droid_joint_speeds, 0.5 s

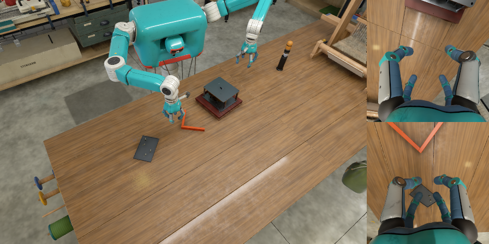R joints 87 42 -68 69 -88 92 -100, 575 -190 931, 1 6 -100, 82 -57 -3, 37, tips 0 -25 123, 25 0 123, 0 25 123, -25 0 123. L joints 120 90 -114 123 -71 75 -54, 375 345 972, 1 0 -100, -22 -98 0, 83, tips 0 51 124, 45 0 124, 0 -45 124, -46 0 124. Torso joints 379. Base. Camera 1277 -443 1845, -56 24 -79, 39 92 0

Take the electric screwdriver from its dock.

[0.00, 0.00, 0.00, 0.00, 0.00, 0.00, 0.00, 0.71, 0.000, 0.000, 0.000, 0.000, 0.000, 0.000, 0.000, 0.000, 0.000, 0.000, 0.000, 0.000, -0.01, 0.54, 0.05, -0.25, -0.06, 0.38, 0.01, 0.25, 0.000, 0.006, -0.001, 0.015, 0.000, 0.000, 0.000, -0.015, 0.000, -0.015, 0.000, 0.000, 0.000, 0.000, 0.000, 0.000]
